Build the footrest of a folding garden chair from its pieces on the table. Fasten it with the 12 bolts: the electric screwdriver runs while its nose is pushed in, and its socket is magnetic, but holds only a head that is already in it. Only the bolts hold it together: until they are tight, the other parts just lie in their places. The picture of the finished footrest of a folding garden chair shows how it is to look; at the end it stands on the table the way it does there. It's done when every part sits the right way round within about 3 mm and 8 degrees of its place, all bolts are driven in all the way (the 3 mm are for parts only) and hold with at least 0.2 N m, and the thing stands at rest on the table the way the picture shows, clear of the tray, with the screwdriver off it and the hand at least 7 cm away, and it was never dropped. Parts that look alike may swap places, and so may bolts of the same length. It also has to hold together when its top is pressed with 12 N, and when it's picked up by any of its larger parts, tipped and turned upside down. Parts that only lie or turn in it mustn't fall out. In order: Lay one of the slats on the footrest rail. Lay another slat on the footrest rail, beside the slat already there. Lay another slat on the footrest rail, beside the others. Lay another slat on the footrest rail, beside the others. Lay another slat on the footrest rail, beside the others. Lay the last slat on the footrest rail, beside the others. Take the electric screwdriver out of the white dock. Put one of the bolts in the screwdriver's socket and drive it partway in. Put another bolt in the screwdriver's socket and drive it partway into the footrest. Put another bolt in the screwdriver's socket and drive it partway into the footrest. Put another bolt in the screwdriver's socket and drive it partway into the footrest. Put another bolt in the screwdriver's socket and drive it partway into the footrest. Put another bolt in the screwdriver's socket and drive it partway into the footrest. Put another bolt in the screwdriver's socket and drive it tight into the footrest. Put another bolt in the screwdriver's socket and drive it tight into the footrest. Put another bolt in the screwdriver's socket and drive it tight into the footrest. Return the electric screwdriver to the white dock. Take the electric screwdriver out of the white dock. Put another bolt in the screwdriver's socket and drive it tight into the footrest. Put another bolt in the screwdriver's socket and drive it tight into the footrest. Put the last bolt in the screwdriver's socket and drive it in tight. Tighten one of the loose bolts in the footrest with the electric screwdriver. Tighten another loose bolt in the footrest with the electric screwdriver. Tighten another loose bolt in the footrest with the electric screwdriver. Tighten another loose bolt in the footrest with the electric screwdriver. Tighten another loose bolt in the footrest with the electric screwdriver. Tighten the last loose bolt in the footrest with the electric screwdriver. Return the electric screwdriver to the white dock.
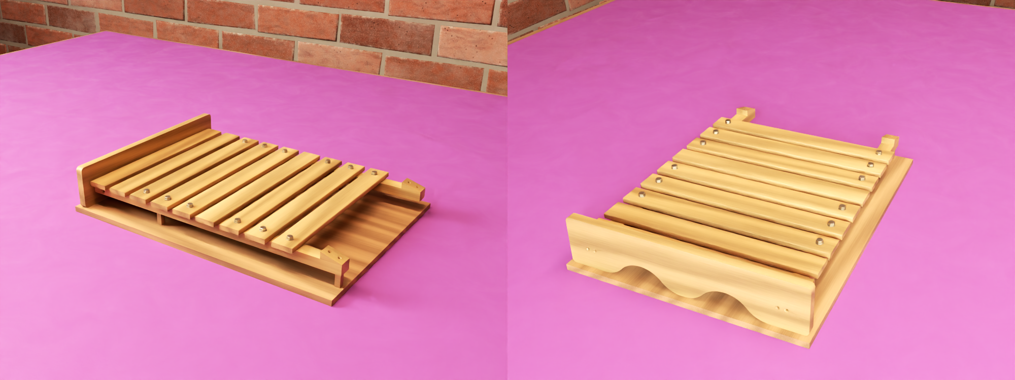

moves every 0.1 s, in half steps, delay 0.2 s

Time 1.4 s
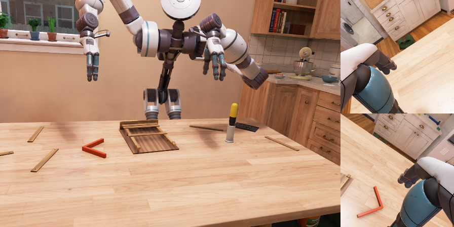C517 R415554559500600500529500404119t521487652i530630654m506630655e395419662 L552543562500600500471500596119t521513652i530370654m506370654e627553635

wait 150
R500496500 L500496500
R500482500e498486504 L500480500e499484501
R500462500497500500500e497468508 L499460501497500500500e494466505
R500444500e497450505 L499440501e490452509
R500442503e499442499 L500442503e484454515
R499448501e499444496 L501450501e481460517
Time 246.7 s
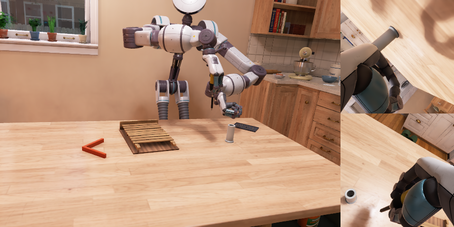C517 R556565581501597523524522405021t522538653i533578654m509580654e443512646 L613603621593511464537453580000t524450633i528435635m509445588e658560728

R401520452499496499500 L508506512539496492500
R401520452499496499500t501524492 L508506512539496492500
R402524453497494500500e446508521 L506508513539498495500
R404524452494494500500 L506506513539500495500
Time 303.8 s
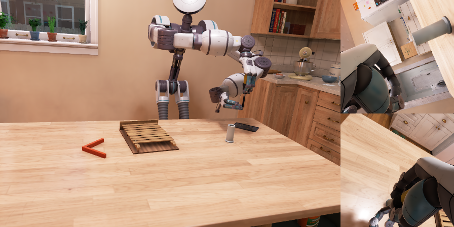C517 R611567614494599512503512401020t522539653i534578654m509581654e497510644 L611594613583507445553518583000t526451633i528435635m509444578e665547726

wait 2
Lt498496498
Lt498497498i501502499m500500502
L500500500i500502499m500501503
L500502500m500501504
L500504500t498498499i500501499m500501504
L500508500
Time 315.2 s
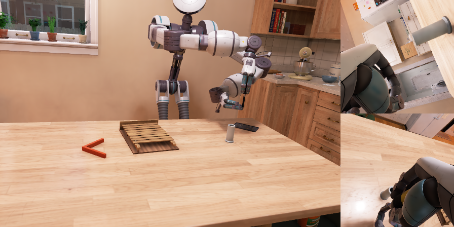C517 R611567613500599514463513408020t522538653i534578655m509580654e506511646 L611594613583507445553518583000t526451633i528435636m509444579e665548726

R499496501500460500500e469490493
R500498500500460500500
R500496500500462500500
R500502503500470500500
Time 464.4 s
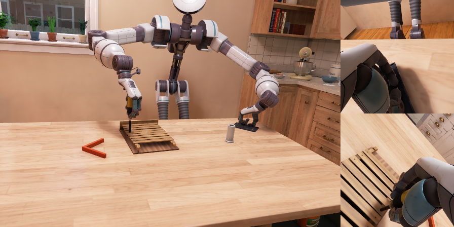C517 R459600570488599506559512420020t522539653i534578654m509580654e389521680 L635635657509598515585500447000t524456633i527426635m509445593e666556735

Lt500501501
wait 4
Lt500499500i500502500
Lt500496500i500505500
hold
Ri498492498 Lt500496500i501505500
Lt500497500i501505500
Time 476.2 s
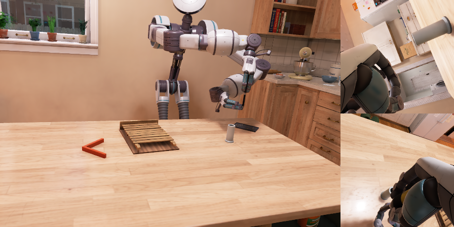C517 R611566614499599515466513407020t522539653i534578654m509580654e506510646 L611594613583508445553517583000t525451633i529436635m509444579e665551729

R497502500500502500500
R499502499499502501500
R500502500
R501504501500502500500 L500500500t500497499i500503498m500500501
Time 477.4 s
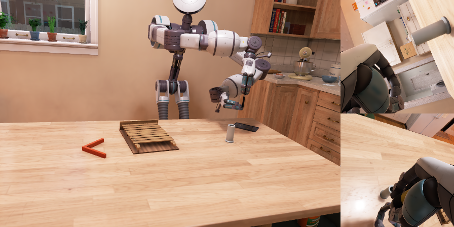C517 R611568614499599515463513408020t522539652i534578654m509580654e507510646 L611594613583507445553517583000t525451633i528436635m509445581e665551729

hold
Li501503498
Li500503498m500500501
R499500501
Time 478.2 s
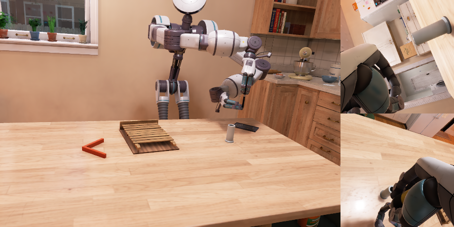C517 R611568614500599515463513408020t522539653i534578654m509580654e507510646 L611594613583507445553518583000t525451633i528436635m509445581e665551729

hold
hold
hold
hold
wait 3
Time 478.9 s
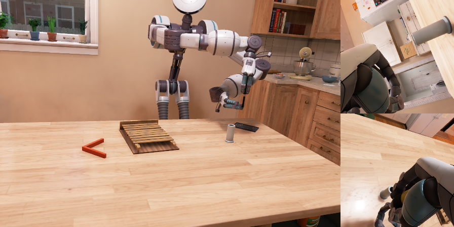C517 R611567614500599515463513408020t522539653i534578654m509580654e506510646 L611594613583507445553517583000t525451633i528436635m509445582e665551729

Lt499497499i501502499
L499502501t499498499m500500501
L499504501m500500502
L500510500i500502499
L499512499m500500502
L497518500t500499499i500501499m500500502
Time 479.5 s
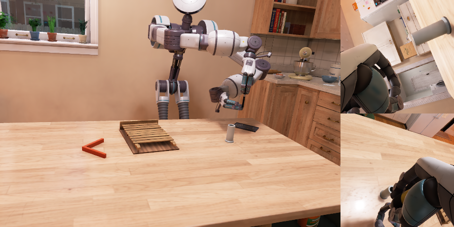C517 R611568614499599515463513408020t522539653i534578654m509580654e507510646 L611594613583507445553518583000t524451633i528436636m509445584e665552729

L496518501m500500502
L490518506m500500502
L482516513t501499500
L484512512
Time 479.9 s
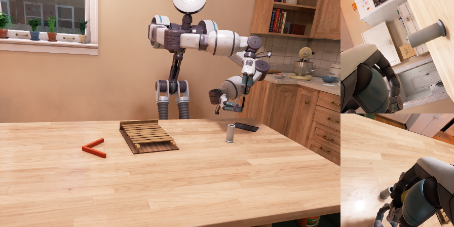C517 R611568614499599514463513408020t522539653i534578654m509580654e507510646 L610598613583507445553517583000t524451633i528436635m509445586e663554729

L493504507m500500501
hold
hold
hold
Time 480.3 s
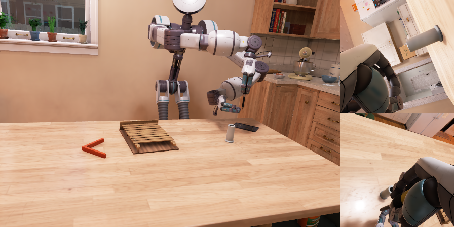C517 R611568614500599514463513408020t522539653i534578654m509580654e507510646 L608599615583507445553517583000t524451633i528436635m509445587e662555729

hold
hold
hold
hold
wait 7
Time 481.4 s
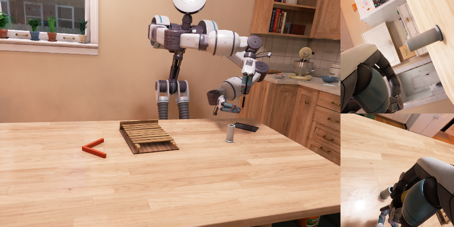C517 R611568614500599514463513408020t522539653i534578654m509580654e506510646 L608599615583507445553517583000t524451633i528436635m509445587e662555729

hold
hold
hold
hold
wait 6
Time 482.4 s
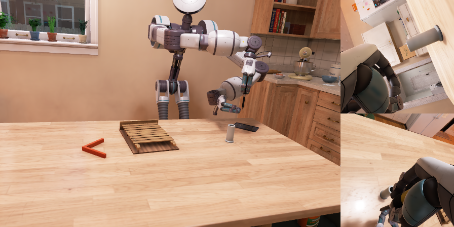C517 R611568614500599514463513408020t522539653i534578654m509580654e506510646 L608599615583507445553517583000t524451633i528436635m509445587e662555729

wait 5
L505502503501498499500
L514506506504496499500
L518508508514490498500e503490495
L515506505524484497500
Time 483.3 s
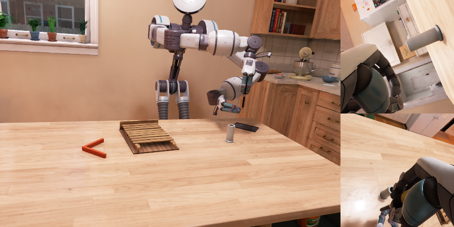C517 R611568614500599514463513408020t522539653i534578654m509580654e506510646 L608600615584507446553517583000t524451633i528436635m509445587e663555729

R495492494 L511504503531482496500
R488486487 L510506505536480498500
R470478476506496498500 L510506505536480498500
R450472464512490495500 L510504505535482501500e487486474
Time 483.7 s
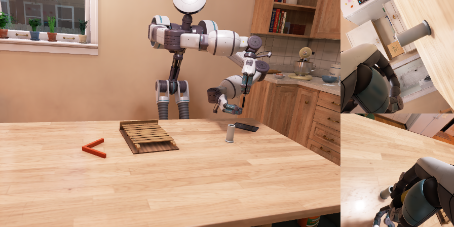C517 R610567613499599514463513408020t522539653i534578654m509580654e506509646 L612602617589513456544501590000t524451633i528436635m509445587e662553726

R423476456519484491500 L512506505537482502500
R405484453522478489500e386502481 L512504505535484503500
R395496457523478487500 L511508506537484505500
R396500461521480487500 L515504505536486508500
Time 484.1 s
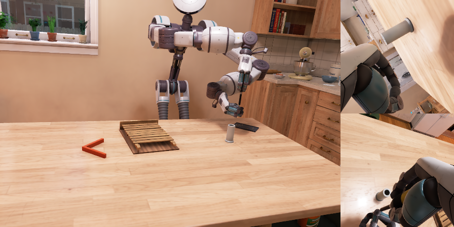C517 R599562606502597523471523407020t522539653i534578654m509580654e490509643 L615603618593522472533478592000t524451633i528436635m509445587e659551722

R399504467515482487500e383518497 L517506507538488509500
R399506467511482488500 L519508510536488511500
R396506470509484489500 L518508511536490513500e499484487
R393506470508486491500 L519506510536492516500
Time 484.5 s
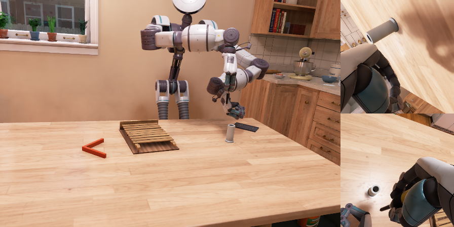C517 R578563600506593535487536408020t522539653i534578654m509580654e466512643 L618605620594531487527456586000t524451633i528436635m509445587e658549719

R393508470505488490500e396510518 L519506510534492518500
R397510471503488492500 L519508510536494519500
R398510473500488492500 L521508511533496522500
R398516476500488492500e408512529 L523510511531496523500
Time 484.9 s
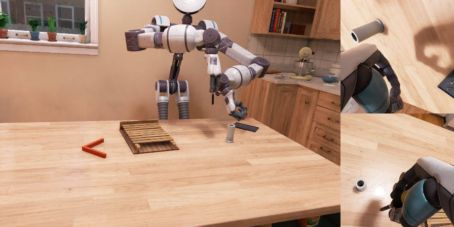C517 R557565594509591540499540408020t522539653i534578654m509580654e445515646 L622608623591542501528438574000t524451633i528436635m509445587e659546717

R395518475499488493500 L523512511530496524500
R393516472498490494500 L522510510528498529500
R393518472496490496500e419506535 L523512511525500531500
R397518474496490496500 L525512513524502533500
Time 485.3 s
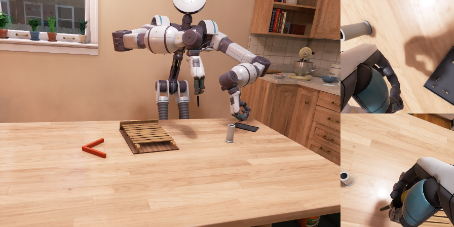C517 R537568589510591540509539408020t522539653i534578654m509580654e427518653 L625610626583554513537429559000t524451633i528436635m509445587e660545719

R400516474495490497500 L525512513521502532500
R399520477493490498500 L523510511519502534500
R398522476490490498500e432500541 L523512511516504536500
R398524478489490499500 L523512511512504538500
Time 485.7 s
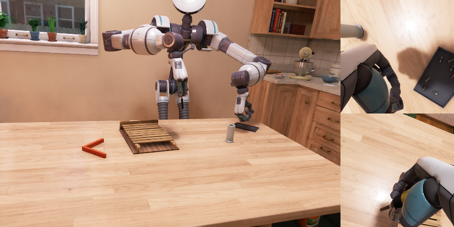C517 R515572584510592538516536408020t522539653i534578654m509580654e413519661 L629613628570568522554430547000t524451633i528436635m509445587e663545722

R398524478489490502500 L523514511509504537500
R402526480487488503500 L522514513508504539500
R403528479486488505500e448498538 L521514511505504539500
R406534482483488507500 L521516511502504538500e515512529
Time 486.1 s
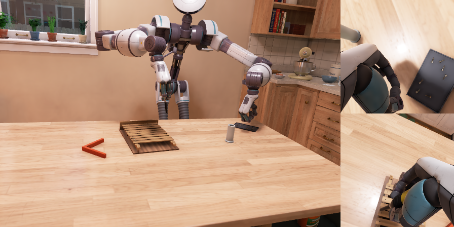C517 R495578580507595531523529407020t522539653i534578654m509580654e401520669 L633616631551582526572442539000t524451633i528436635m509445587e666547727

R407536483482486510500i498491498 L521516511499504538500
R410536483479484513500 L522512510495504539500
R416542484481486514500 L518518511495504539500
R424546487482488513500i498491497 L518518511492502539500
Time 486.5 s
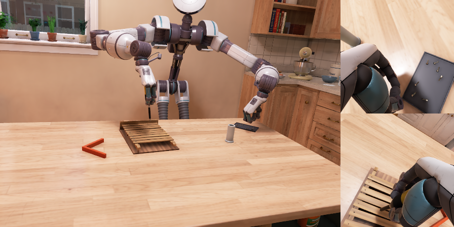C517 R475585576499598520531520407020t522539653i534578655m509580654e392519677 L636619633529592526586463536000t524451633i528436635m509445587e668550733

R445542490488490508500 L518518511489502536500
R466534492494496505500 L519522512487500536500
R487518498 L515524511490500528500
L511528506495500515500
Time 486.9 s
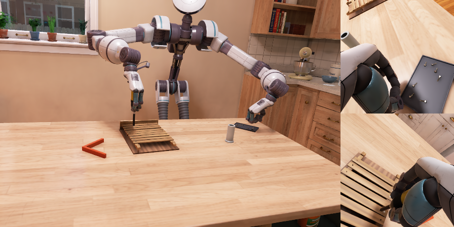C517 R461594573490599510537513408020t522539653i533578655m509580654e387521682 L638623634504598520593489535000t524451633i528436635m509445587e669556739

L504522502
R500498500 L499512501
L499502501500500500500
hold
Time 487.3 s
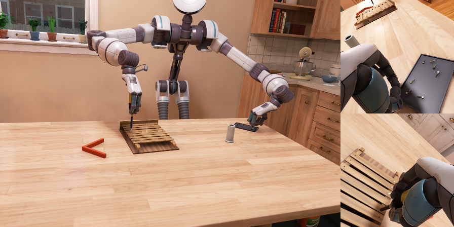C517 R460596573489599510536513408020t522539653i533578655m509580654e387521682 L640628635494598517594500535000t524451633i528436635m509445587e668559741

L501500501
hold
hold
hold
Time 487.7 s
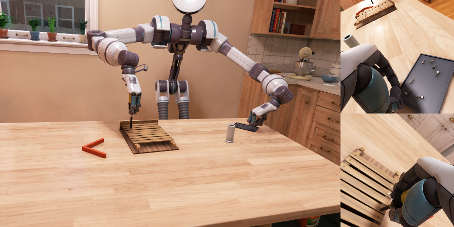C517 R460596573489599510536513408020t522539653i533578655m509580654e387521682 L639628635493598517594500535000t524451633i528436635m509445587e668559741

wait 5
Rt500524492
hold
hold
hold
hold
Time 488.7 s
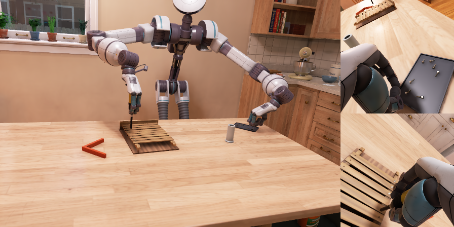C517 R460596573489599510536513408020t522539653i533578655m509580654e387521682 L640628635493598517594500535000t524451633i528436635m509445587e668559741

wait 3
R499498501500498500500
R493498507500496500500
R487498512500494500500
R484498515499494499500e485488513
R485500513499494499500
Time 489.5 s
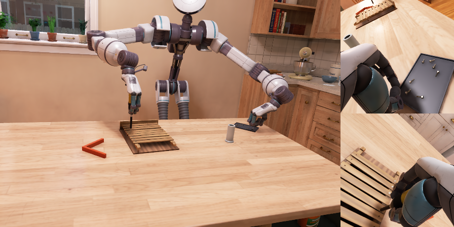C517 R459596574489599509539513409020t522539653i533578655m509580654e386521683 L640628635493598517594500535000t524451633i528436635m509445587e668559741

R490500509500494500500
R494502505500494500500
R497504500500494500500
R499504499500494500500
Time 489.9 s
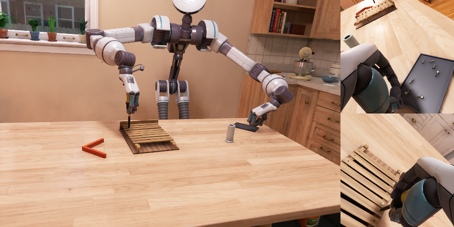C517 R457596576489599508543512410020t522539653i533578655m509580654e384519685 L639628636493598517594500535000t524451633i528436635m509445587e668559741

R500504500501492499500
R501502501500492500500
R499502501500494500500
R500502500500494500500
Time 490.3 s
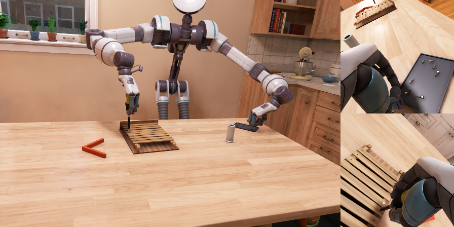C517 R457598576489599508547513413020t522539653i533578655m509580654e384520685 L639628635493598517594500535000t524451633i528436635m509445587e668559741

R499502499500494500500
R501500499500494500500
R501498499500494500500
R503498497500494500500
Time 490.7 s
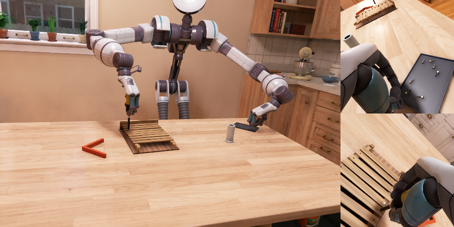C517 R457598575488599508551513415020t522539653i533578655m509580654e384520685 L640628635493598517594500535000t524451633i528436635m509445587e668559741

R501500499500494500500
R500502500500494500500
R498500504500494500500
R497500505500494500500
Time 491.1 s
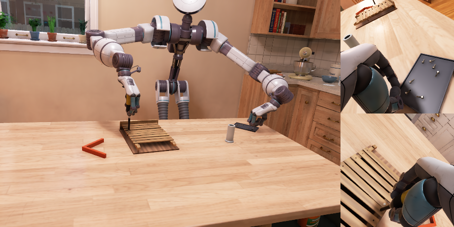C517 R457599575488599507554513417020t522539653i533578655m509580654e385520685 L640628635493598517594500535000t524451633i528436635m509445587e668559741

R497500505500492500500
R498498504
R500496503
hold
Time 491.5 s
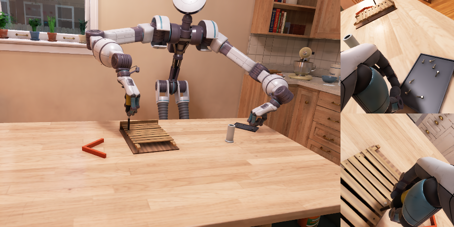C517 R456599576487599506558513420020t522539653i533578655m509580654e384520685 L639628635493598517594500535000t524451633i528436635m509445587e668559741

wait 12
R501498501
R501500501
R500502503
R500502500t501524492
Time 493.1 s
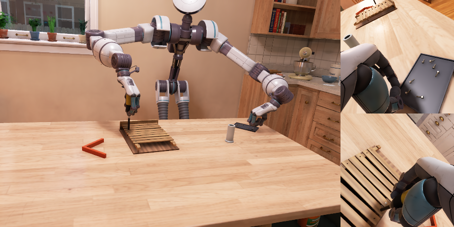C517 R456599576488599507558513420020t522539653i533578655m509580654e384520685 L640628635493598517594500535000t524451633i528436635m509445587e668559741

R500502500
R501502501
R498502504
R497502505
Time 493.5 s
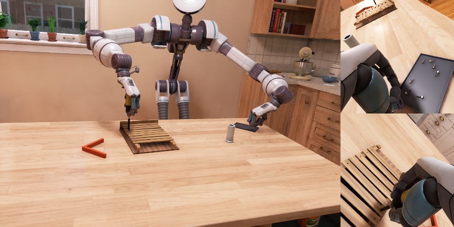C517 R457600576488599506558513420020t522539653i533578655m509580654e384521685 L640628635493598517594500535000t524451633i528436635m509445587e668559741

R497502505
R500502500
R503500497
R503500495
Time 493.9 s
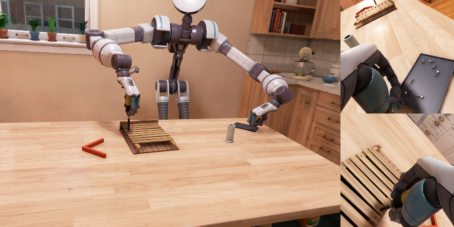C517 R456600577488599506558512419020t522539653i533578655m509580654e384521686 L639628636493598517594500535000t524451633i528436635m509445587e668559741

hold
R503500495
hold
hold
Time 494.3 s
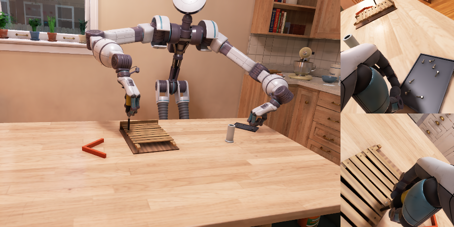C517 R456600576487599507558513420020t522539653i533578654m509580654e384521685 L639628636493598517594500535000t524451633i528436635m509445587e668559741

Rt501524492
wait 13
R500502500
R500502503
R498504504
R497504503
